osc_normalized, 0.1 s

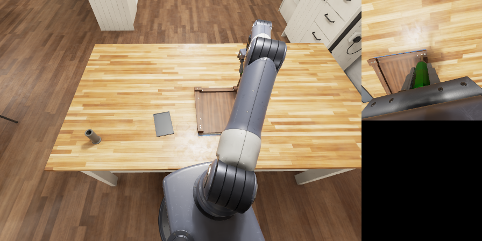R 621 -353 939, -1 0 -100, -6 -100 0, 30. Base. Camera 8 137 1581, 50 -11 -86, -22 -98 0

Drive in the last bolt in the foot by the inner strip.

[0.000, 0.000, 0.000, 0.000, 0.000, 0.000, 1.00, 0.000, 0.000, 0.000]
